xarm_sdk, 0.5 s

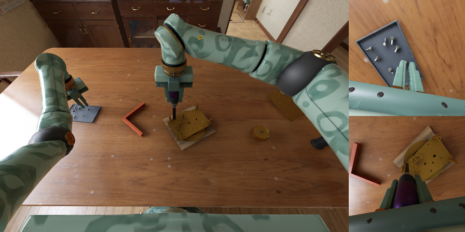R 500 0 167, -1 0 -100, -2 -100 0, 34. L 581 430 36, 0 0 -100, 72 -69 0, 7. Base. Head 0 55. Camera 168 0 532, 57 0 -82, 0 -100 0
right.set_servo_cartesian([500.4, 0.2, 167.4, 180.0, 0.7, -0.9])
right.set_gripper_position(261)
left.set_servo_cartesian([580.9, 430.5, 36.1, 179.8, -0.1, 46.2])
left.set_gripper_position(55)
base.move(0.0, 0.0, 0.0)
head.move(-0.1, 55.0)

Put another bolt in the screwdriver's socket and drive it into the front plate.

right.set_servo_cartesian([500.7, -1.5, 168.6, 180.0, 0.7, -0.9])
right.set_gripper_position(0)
left.set_servo_cartesian([580.8, 430.5, 36.2, 179.8, -0.1, 46.2])
left.set_gripper_position(66)
